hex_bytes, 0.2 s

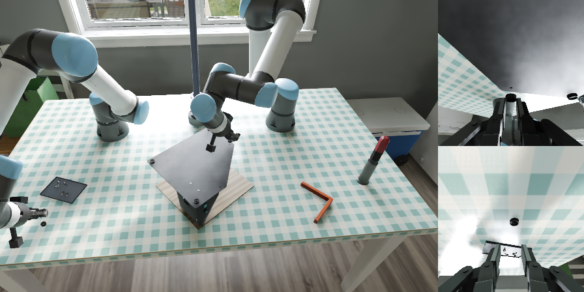R -611 807 541, -6 81 58, -100 -1 -10, 33. L 46 698 822, 33 82 48, -82 0 57, 16. Camera 1638, 1 67 74, 100 -1 0

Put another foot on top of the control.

8008008008008008009E58167F67FA7FE7CD800E37
